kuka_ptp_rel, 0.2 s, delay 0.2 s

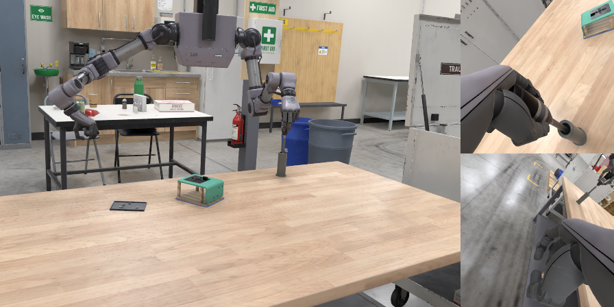R joints -3 60 76 96 -92 -108, 313 -558 118, 0 -1 -100, -7 100 -1, 7, tips 15 31 108, 22 62 109, 5 43 74, -11 40 66, -27 38 59. L joints 7 8 120 13 -90 -4, 484 284 219, 0 0 -100, -98 17 0, 26, tips 15 -28 124, 22 -69 125, 5 -68 125, -12 -43 56, -28 -40 51. Torso joints 527. Base. Camera 2364 -441 560, -94 24 -23, 24 97 6

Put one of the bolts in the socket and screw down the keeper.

R: GRIP(6.9)
L: PTP_REL {A1 0.83, A2 -0.01, A3 0.82, A4 0.10, A5 -1.61, A6 0.29}
L: GRIP(11.3)
